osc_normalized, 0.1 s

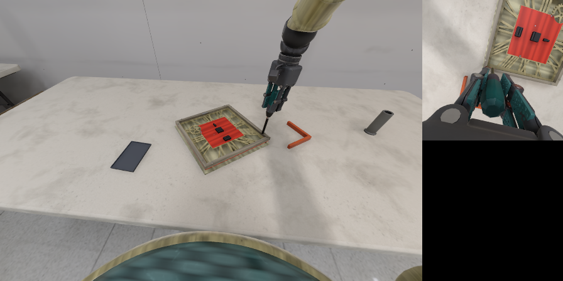R 666 -163 943, -3 5 -100, 83 55 0, 27. Base. Head 6 44. Camera 131 9 1259, 71 8 -70, 11 -99 0

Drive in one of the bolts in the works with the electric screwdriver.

[0.000, 0.000, 0.000, 0.000, 0.000, 0.000, 0.98, 0.000, 0.000, 0.000, 0.000, 0.000]
